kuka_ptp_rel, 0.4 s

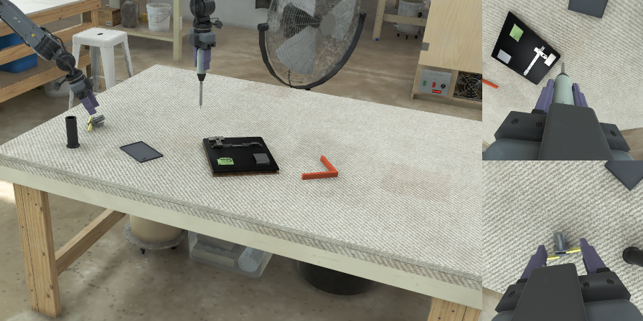R joints 14 43 -79 91 -20 -22 20, 239 -117 844, 9 43 -90, 98 -21 0, 67. L joints 81 43 -110 96 -66 -9 76, 461 261 1072, 0 2 -100, -91 -41 0, 35. Torso joints 687. Base. Camera 2328 -212 1663, -84 29 -45, 30 95 6

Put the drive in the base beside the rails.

R: PTP_REL {A1 -0.35, A2 -0.40, A3 -0.29, A4 -0.77, A5 0.58, A6 0.34, A7 -0.67}
L: GRIP(0.4)
